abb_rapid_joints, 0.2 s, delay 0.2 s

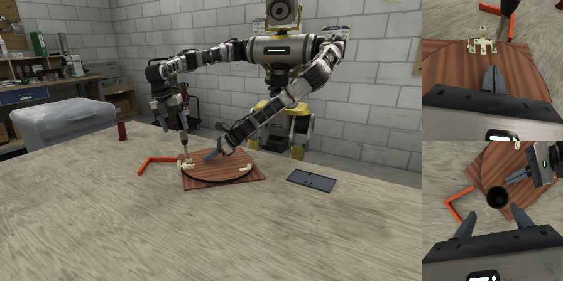R joints 83 26 -85 43 -84 95 4, 568 -242 178, -18 15 -97, -20 96 19, 75. L joints 77 -2 -129 67 -12 -7 -70, 494 -155 34, 35 -70 -62, -90 -44 -1, 2. Torso joints 434. Base. Camera 1280 328 481, -80 -47 -37, -49 87 -4
T_ROB_R: MoveAbsJ [83.3,26.3,-84.7,43.0,-84.4,94.8,4.2], vmax, fine, tool0;
T_ROB_R: g_MoveTo 75.0;
T_ROB_L: MoveAbsJ [77.1,-2.1,-129.2,66.9,-12.3,-7.2,-69.8], vmax, fine, tool0;
T_ROB_L: g_MoveTo 1.6;
Set_torso [434.4];
Set_base [0.0,0.0,0.0];

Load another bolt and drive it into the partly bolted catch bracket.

T_ROB_R: g_MoveTo 77.2;
T_ROB_L: g_MoveTo 0.0;
Set_base [0.0,-0.1,0.0];
